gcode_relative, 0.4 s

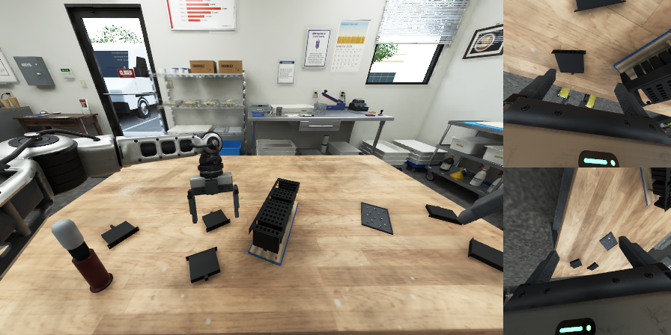R 347 -282 294, 42 0 -91, 58 77 27, 110. L 465 213 134, -28 -14 -95, 41 -91 2, 108. Base. Camera 129 22 480, 87 22 -45, 24 -97 0

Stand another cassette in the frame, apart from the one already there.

T2 G91 G1 X-28.7 Y35.5 Z-47.5 A-8.5 B18.6 C8.2 S108.0
